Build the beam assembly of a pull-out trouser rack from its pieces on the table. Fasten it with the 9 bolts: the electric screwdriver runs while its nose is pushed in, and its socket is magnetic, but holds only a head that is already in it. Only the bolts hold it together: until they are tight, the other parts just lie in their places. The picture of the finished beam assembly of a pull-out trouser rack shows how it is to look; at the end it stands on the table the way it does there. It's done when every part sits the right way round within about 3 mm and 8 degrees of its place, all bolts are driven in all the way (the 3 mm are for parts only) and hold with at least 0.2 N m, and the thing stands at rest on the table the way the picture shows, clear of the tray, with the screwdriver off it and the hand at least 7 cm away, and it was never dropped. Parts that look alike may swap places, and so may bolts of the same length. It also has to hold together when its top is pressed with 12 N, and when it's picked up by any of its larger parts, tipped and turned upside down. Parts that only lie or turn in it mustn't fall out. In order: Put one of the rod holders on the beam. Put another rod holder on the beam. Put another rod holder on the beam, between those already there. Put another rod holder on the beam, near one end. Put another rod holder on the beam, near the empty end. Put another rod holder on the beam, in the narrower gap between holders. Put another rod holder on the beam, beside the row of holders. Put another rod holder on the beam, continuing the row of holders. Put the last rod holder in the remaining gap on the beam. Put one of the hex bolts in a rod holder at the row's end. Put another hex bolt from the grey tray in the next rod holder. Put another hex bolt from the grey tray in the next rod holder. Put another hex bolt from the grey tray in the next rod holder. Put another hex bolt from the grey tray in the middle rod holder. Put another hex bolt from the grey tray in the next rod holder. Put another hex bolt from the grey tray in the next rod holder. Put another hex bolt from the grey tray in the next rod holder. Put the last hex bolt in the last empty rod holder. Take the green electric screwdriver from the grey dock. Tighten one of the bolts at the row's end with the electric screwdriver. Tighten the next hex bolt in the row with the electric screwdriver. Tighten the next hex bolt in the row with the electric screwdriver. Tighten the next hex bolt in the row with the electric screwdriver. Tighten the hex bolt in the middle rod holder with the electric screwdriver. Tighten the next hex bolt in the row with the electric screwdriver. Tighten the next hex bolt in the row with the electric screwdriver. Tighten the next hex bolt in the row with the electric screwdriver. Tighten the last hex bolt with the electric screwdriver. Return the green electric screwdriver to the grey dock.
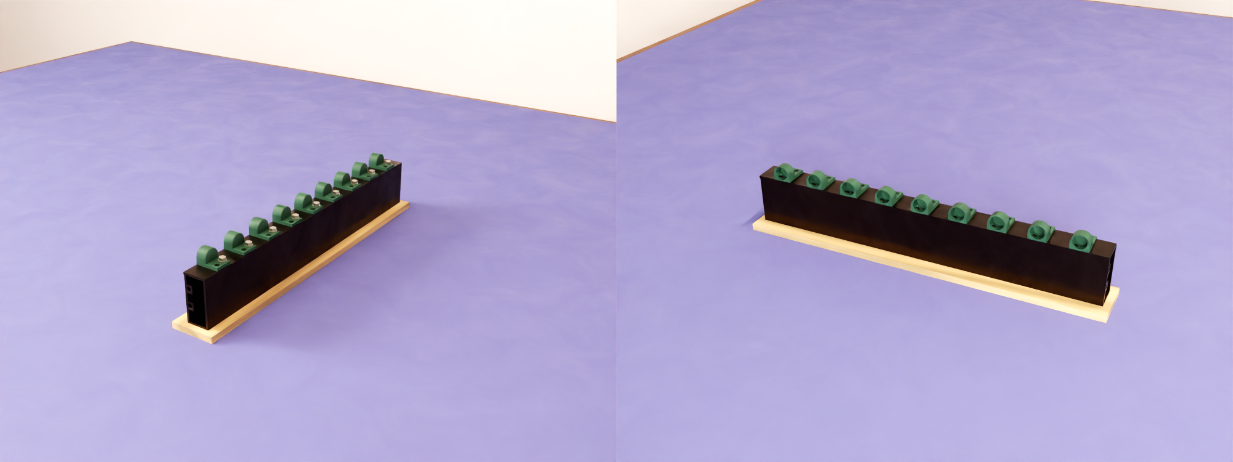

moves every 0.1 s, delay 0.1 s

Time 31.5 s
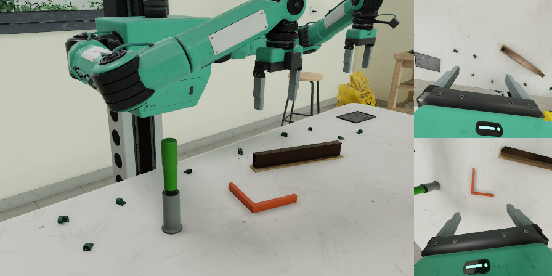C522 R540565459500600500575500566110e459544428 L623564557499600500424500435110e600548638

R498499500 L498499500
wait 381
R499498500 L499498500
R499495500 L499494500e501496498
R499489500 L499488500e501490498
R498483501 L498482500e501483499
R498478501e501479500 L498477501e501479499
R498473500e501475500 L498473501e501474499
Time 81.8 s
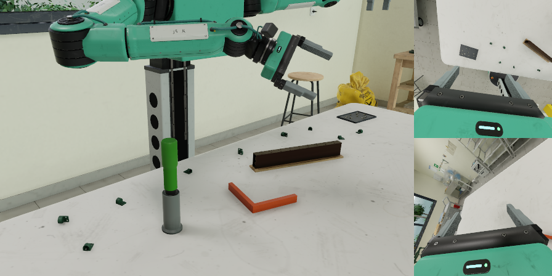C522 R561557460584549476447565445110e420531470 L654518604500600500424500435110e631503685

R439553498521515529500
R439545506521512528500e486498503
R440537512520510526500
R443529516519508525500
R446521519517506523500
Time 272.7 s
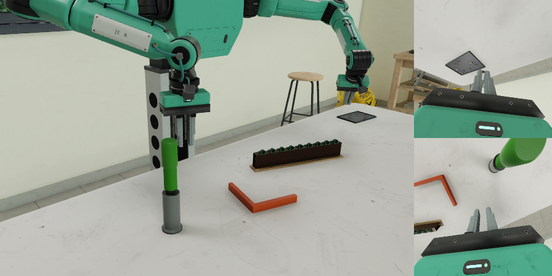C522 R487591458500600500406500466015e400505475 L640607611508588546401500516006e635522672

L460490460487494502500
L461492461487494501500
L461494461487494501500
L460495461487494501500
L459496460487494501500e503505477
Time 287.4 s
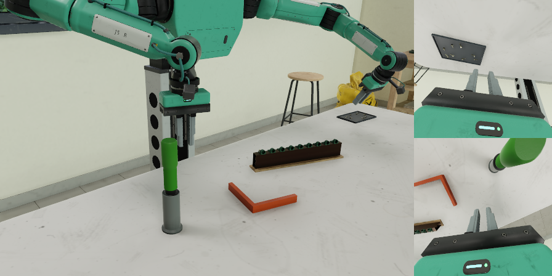C522 R487591458500600500406500466015e400506475 L656609619465583544421499439024e634528672

L534521533509498506500e503513475
L527524526507499505500
L520523519505499503500
L510520511
L504514505
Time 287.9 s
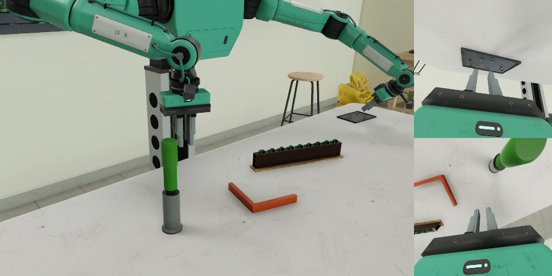C522 R487591458500600500406500466015e400506475 L671622633455573552424499435024e635536660

L500507501
hold
hold
hold
L499499500
hold
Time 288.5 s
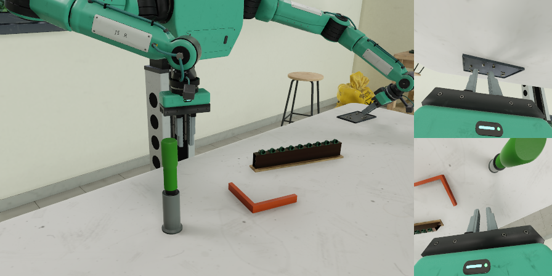C522 R487591458500600500406500466015e400506475 L671624633456573552423500436024e635537659

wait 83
L499499501500501500487
L500501501500502500500
L500502502500503500500
L500503502500504500500
L500504502500504500500
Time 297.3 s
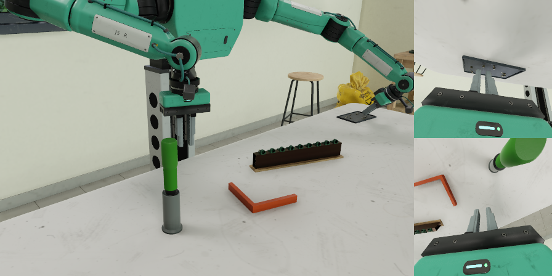C522 R487591458500600500406500466015e400506475 L671625634458573554421500438011e635538659

L499504501
L499504500
L499503500
hold
L498501501
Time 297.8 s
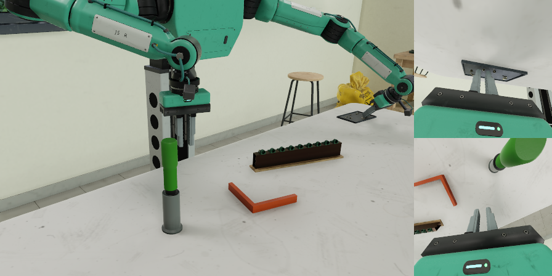C522 R487591458500600500406500466015e400506475 L671627634459573555420500441011e634539658

L498502501
L499502501
L499502501
hold
L499499501
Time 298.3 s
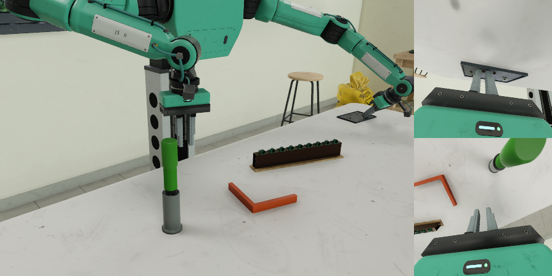C522 R487591458500600500406500466015e400506475 L671628634459573555420500441011e634539658

hold
hold
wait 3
L499499500500500500489
hold
hold
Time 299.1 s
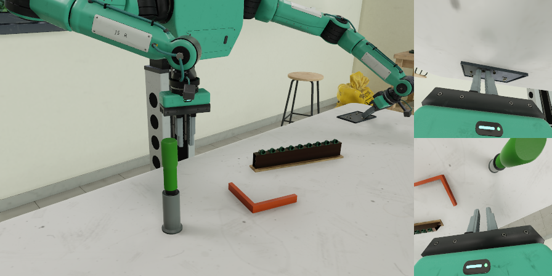C522 R487591458500600500406500466015e400506475 L671628634459573555420500441006e634539658

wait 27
L499498501
L499492501
L498485499
L492475493498501498500
L484469486496501497500
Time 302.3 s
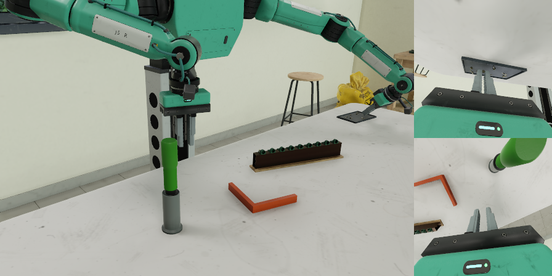C522 R487591458500600500406500466015e400506475 L670623633460574554419500441006e635536662

L475468477494501496500
L468472469492501495500
L464477465491502494500
L463482464490502494500e499490510
L462486463489502494500
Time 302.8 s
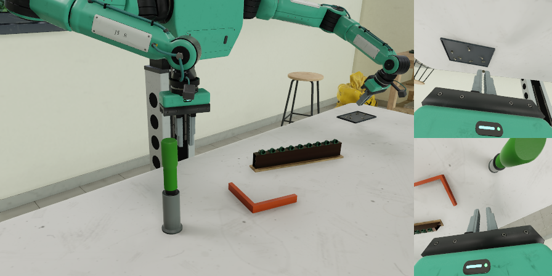C522 R487591458500600500406500466015e400506475 L654609617470585544417500444006e634529672

L461488461489502495500
L460489461489502495500
L461490461489502494500
L461492462489502494500e503500490
L460494462489502494500
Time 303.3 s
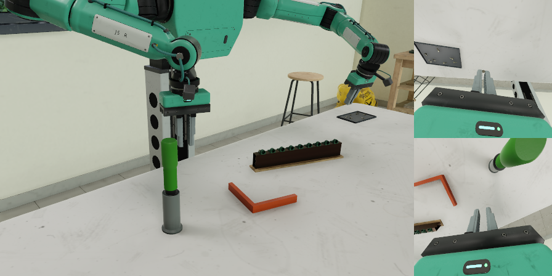C522 R487591458500600500406500466015e400506475 L636604599481594530415499447006e634528672

L459495462489502494500
L459496463489502495500
L460496463489502495500
L461495462489502494500e503506475
L460496461488503494500
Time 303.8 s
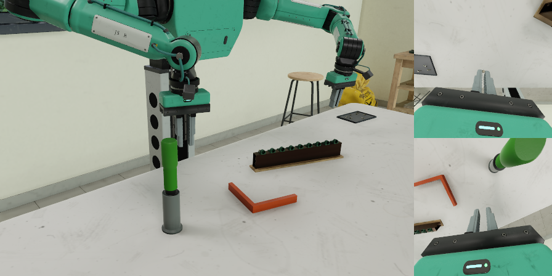C522 R487591458500600500406500466015e400506475 L615602579492599511413499451006e635530665

L460497462488503495500
L459499462488503495500
L459499461488502495500e499512462
L460499462488502495500
L461499463488503495500
